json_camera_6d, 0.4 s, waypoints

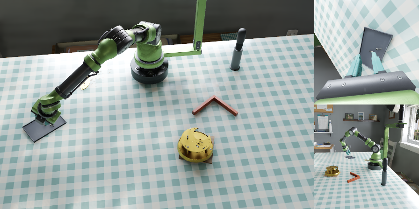R -441 54 1470, -38 28 88, 81 56 17, 32. Camera 1974, 0 -65 -76
{"arm": {"position": [-0.441, 0.054, 1.470], "rotation": [0.448, -0.779, 0.439, 0.811, 0.561, 0.167], "gripper": 0.032}}

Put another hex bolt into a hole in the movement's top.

{"arm": {"position": [-0.437, 0.060, 1.470], "rotation": [0.101, -0.961, 0.256, 0.889, 0.203, 0.411], "gripper": 0.032}}
